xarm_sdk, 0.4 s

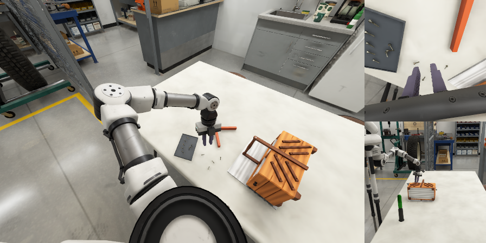R 635 -85 71, -27 -10 -96, 33 -94 0, 22. Base. Head 5 49. Camera 248 7 667, 65 6 -76, 9 -100 0
arm.set_servo_cartesian([635.2, -84.6, 70.6, 179.9, 16.4, 19.4])
arm.set_gripper_position(171)
base.move(0.0, 0.0, 0.0)
head.move(5.4, 49.1)

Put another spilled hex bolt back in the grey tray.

arm.set_servo_cartesian([607.5, -130.5, 63.9, 179.8, 15.4, 2.0])
base.move(-0.1, -0.2, 0.0)
